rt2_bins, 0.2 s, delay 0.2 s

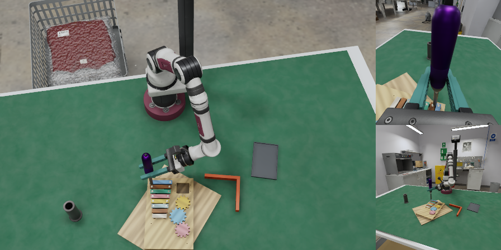R 365 -112 163, 4 -93 -36, -100 -4 0, 30. Camera 978 -49 1504, -50 7 -87, 16 99 -1

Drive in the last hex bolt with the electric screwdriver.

0 127 128 128 129 129 126 255
